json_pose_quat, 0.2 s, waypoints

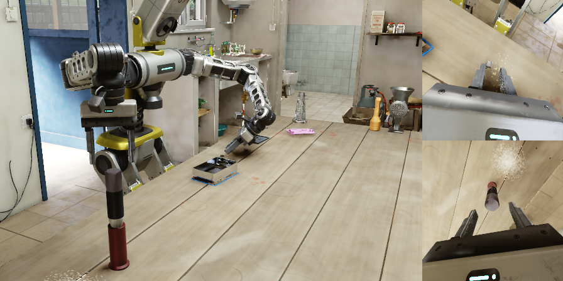R 396 -653 264, 0 -1 -100, -78 -62 1, 70. L 290 179 31, -68 -22 -70, -34 94 4, 30. Base. Camera 967 -1302 553, -44 85 -29, 89 46 1
{"right": {"position": [0.396, -0.653, 0.264], "rotation": [0.003, 0.901, -0.434, 0.001], "gripper": 0.070}, "left": {"position": [0.290, 0.179, 0.031], "rotation": [0.381, 0.167, -0.908, 0.049], "gripper": 0.030}, "base": [0.000, 0.000, 0.000]}

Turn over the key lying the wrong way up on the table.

{"left": {"position": [0.284, 0.172, 0.030], "rotation": [0.450, 0.119, -0.883, 0.059]}}
